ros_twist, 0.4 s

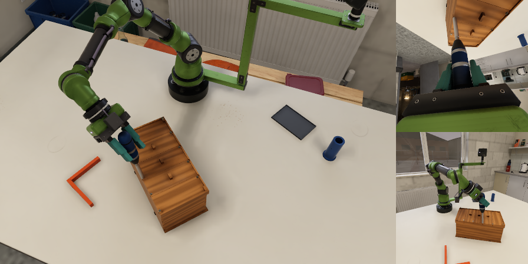R 512 57 295, 18 71 -68, -97 26 1, 38. Camera 871 370 1014, -54 -20 -82, -36 93 1

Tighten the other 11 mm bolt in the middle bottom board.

twist: {linear: {x: -0.012, y: -0.071, z: -0.011}, angular: {x: 0.50, y: -0.10, z: -0.01}}
gripper: {position: 0.028}
